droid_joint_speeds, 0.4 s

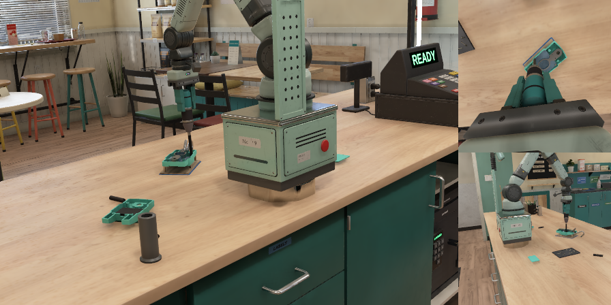R joints -5 29 -4 118 1 34 0, 409 -24 204, -4 -2 -100, 0 100 -2, 36. Camera -1038 1251 552, 68 -69 -26, -72 -69 -5

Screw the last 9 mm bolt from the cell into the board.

[0.00, 0.01, 0.00, 0.00, 0.00, 0.00, 0.00, 1.00]
